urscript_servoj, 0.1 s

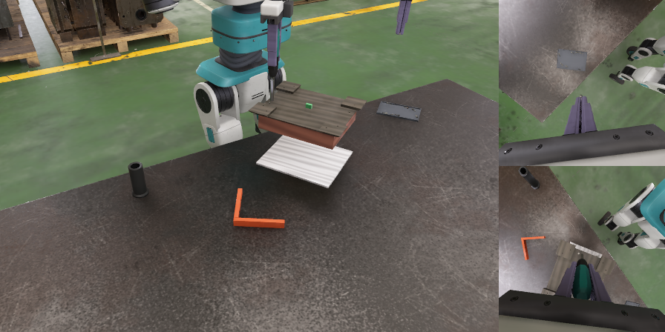R joints 102 54 -83 115 -76 102 -149, 392 -225 318, 0 0 -100, -55 84 0, 27. L joints 69 73 -55 110 -91 106 -15, 400 390 262, -1 1 -100, -76 -65 0, 2. Torso joints 402. Base. Camera 1230 -1032 802, -61 52 -59, 65 76 0
servoj([1.7858, 0.9360, -1.4522, 2.0156, -1.3242, 1.7734, -2.6052]) # right
rq_move(202) # right
servoj([1.2026, 1.2798, -0.9623, 1.9130, -1.5898, 1.8528, -0.2663]) # left
rq_move(252) # left
set_torso([0.402])
set_base([0.000, 0.000, 0.0000])

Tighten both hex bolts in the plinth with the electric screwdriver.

servoj([1.7971, 0.9316, -1.4438, 2.0065, -1.3113, 1.7872, -2.6058]) # right
rq_move(221) # right
rq_move(255) # left
set_base([0.000, 0.000, -0.0004])
